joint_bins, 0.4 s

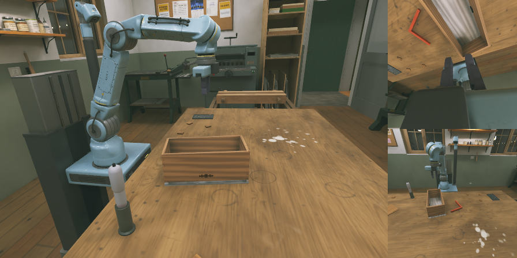R joints 7 19 1 79 -31 99 -25, 549 -52 332, 0 0 -100, -19 -98 0, 22. Torso joints 405. Base. Camera 665 -833 479, -20 91 -35, 98 20 -5

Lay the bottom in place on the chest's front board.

128 128 128 128 128 128 128 80 128 128 84 128
